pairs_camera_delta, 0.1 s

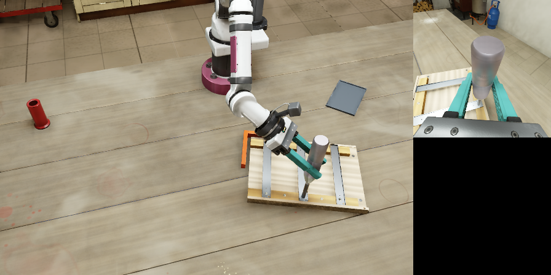R 264 69 951, 77 62 16, -42 67 -61, 36. Camera 1668, 0 -67 -74

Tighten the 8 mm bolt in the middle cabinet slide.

position x=+0 y=+1 z=+1 rotation rx=+0.0 ry=+0.0 rz=+0.0 grip=-36
